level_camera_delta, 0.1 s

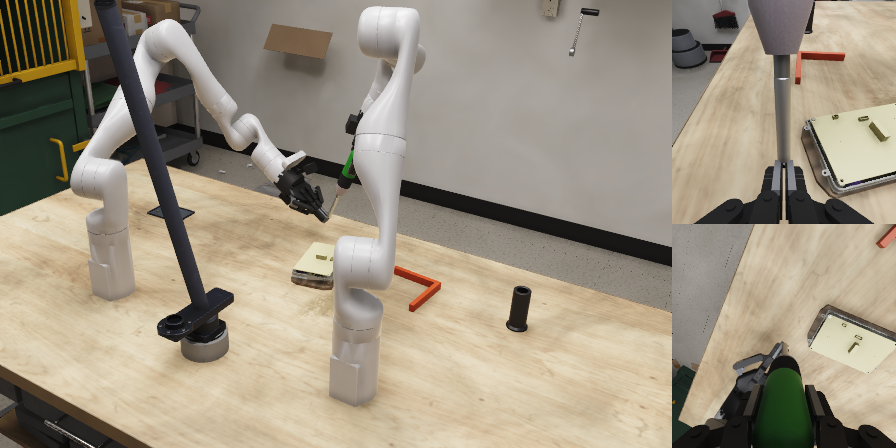R 61 660 1665, -32 93 19, 2 21 -98, 36. L -21 828 1711, 70 58 -43, -52 0 -85, 2. Camera 917, 1 45 89, 100 -2 0

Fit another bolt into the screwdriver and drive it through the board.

R499500500500500500490 L500499500500500500498
